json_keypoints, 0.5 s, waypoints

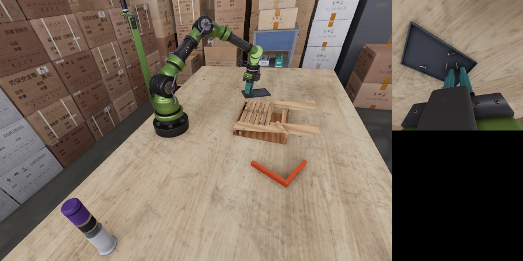R 503 76 25, -4 10 -99, -92 -39 0, 14. Camera -134 -724 504, 27 76 -60, 91 -40 -10
{"arm": {"points": [508.2, 64.1, 144.6, 518.7, 82.7, 25.3, 487.3, 69.3, 25.3]}}

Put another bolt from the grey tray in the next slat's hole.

{"arm": {"points": [507.7, 62.0, 138.7, 518.0, 80.7, 19.4, 486.7, 67.1, 19.5]}}
